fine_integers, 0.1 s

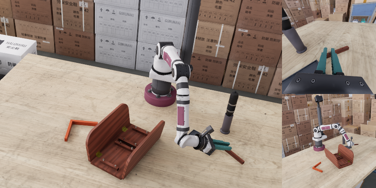R 307 375 38, -47 81 -34, 88 44 -17, 13. Camera 1606 226 1195, -79 -16 -59, -25 97 7
30655,37508,3833,-11299,-16091,-5739,1276

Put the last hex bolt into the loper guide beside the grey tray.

30469,36367,5041,-12425,-16378,-4726,1276
